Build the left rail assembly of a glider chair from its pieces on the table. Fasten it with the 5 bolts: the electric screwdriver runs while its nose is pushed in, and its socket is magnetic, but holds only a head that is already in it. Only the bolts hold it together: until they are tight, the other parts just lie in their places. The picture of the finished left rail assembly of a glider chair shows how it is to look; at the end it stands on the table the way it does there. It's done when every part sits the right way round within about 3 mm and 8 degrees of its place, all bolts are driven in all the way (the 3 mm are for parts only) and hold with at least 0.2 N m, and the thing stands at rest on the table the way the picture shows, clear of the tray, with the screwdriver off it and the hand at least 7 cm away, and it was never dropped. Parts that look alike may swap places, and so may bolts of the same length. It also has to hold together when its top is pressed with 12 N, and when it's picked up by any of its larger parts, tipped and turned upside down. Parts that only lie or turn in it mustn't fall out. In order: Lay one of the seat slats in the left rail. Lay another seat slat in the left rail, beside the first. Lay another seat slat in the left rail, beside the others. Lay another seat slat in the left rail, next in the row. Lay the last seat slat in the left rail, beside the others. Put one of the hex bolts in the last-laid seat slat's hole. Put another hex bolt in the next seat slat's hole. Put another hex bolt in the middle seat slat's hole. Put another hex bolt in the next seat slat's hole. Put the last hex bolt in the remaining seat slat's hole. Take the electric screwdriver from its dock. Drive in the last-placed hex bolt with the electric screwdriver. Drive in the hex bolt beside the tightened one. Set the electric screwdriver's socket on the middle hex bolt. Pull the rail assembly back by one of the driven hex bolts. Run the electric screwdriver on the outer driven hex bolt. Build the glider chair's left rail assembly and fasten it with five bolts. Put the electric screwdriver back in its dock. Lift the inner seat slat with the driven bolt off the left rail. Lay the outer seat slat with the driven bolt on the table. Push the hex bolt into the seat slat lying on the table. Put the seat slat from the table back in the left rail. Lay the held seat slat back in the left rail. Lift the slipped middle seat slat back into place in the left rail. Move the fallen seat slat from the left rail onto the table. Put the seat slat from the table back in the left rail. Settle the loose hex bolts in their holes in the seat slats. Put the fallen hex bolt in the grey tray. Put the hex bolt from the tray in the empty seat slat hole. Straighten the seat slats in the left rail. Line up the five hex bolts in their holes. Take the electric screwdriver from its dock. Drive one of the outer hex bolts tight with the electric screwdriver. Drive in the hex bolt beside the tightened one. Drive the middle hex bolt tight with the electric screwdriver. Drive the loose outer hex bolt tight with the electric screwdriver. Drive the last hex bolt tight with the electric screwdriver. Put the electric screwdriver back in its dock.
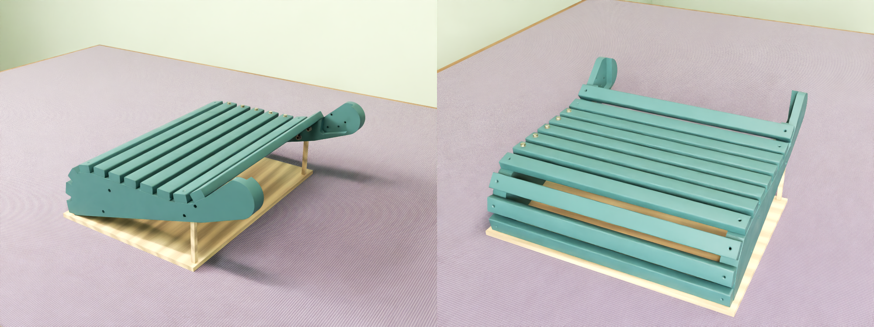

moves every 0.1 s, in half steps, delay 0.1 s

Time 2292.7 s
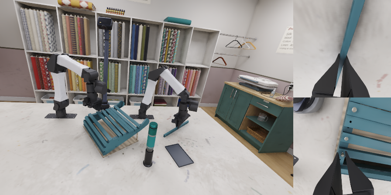C522 R424611455504600503590498456014 L567634457514598511436501577010

hold
hold
hold
hold
hold
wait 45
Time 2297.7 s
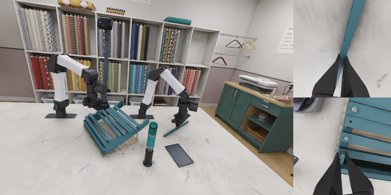C522 R424611455504600503590498456014 L567634457514598511436501577010

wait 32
R501500496
R501504498500502500500
R502510499501500502500
R502512501501500504500
hold
R502514499
R501512498501500504486
hold
hold
hold
hold
hold
hold
hold
hold
hold
hold
hold
hold
hold
hold
hold
hold
hold
hold
hold
hold
hold
hold
hold
hold
hold
R502508499501500502500
R502504499501488502500
R503500497500474500500
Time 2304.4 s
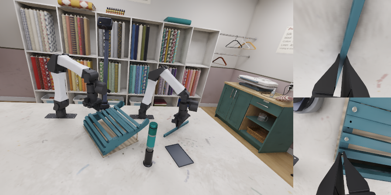C522 R424611456503600503590499456006 L567634457514598511436501577010

R502498499500450500500
R501496502498426499500
R499496502498406499500
R498498501496394499500
R498498499496386499500
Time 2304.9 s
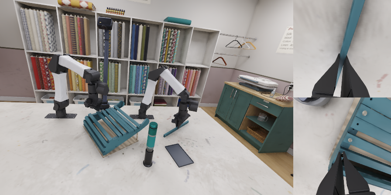C522 R424611456502600504598499480006 L567634457514598511436501577010

R496496499496382499500
R497496497496380499500
R497496497496380499500
R497496497498380499500
R499494498498380499500
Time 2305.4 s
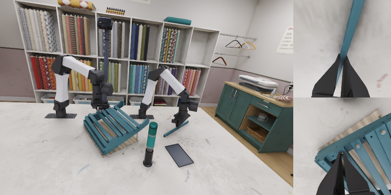C522 R424611456500600503594499535006 L567634457514598511436501577010

R499494498498378499500
R499494496498380499500
R499494496499380498500
R499494496501380498500
R499494496501380498500
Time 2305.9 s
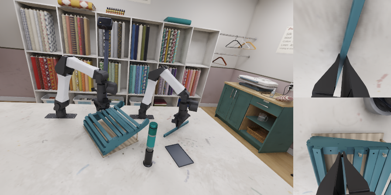C522 R423611456500600501558499581006 L567634457514598511436501577010

R499492496499380498500
R499490496499380496500
R499490496497380495500
R501490496498380493500
R501490496498380493500
